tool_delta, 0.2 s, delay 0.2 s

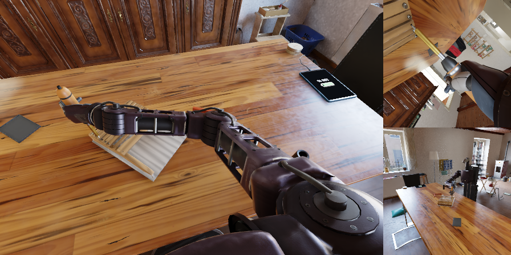R -352 376 382, -46 8 89, -87 19 -46, 0, tips 16 59 95, 18 62 105, 4 35 103, -10 47 101, -23 58 91. Base. Head -24 53. Camera 578, 0 80 60, 100 0 0

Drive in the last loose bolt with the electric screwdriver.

R504500500500500500500t503525477i500484496m500494497r500500500l500500500 B500500500
